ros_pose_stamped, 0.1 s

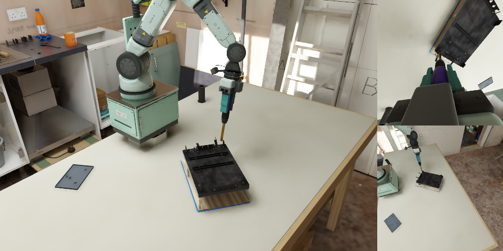R 393 93 238, -2 -21 -98, 15 -97 20, 35. Camera 1074 -874 838, -59 64 -50, 75 66 -3
pose: {position: {x: 0.3930, y: 0.0929, z: 0.2376}, orientation: {x: 0.992, y: 0.073, z: -0.016, w: 0.103}}
gripper: {position: 0.0345}

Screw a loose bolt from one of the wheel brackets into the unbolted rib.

pose: {position: {x: 0.3886, y: 0.1004, z: 0.2258}, orientation: {x: 0.988, y: 0.073, z: -0.006, w: 0.133}}
gripper: {position: 0.0245}
